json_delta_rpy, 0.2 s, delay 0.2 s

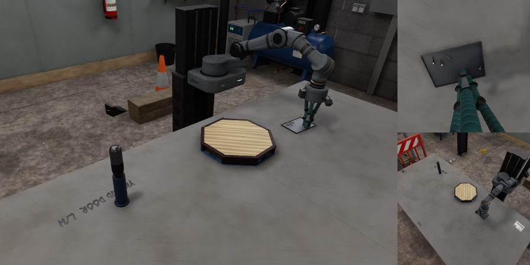R 596 114 17, -2 0 -100, -40 91 1, 8. Base. Camera 1182 -1118 715, -63 58 -52, 66 75 4

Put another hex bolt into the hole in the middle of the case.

{"arm": {"position": {"x": 0.7, "y": 0.2, "z": 1.0}}}
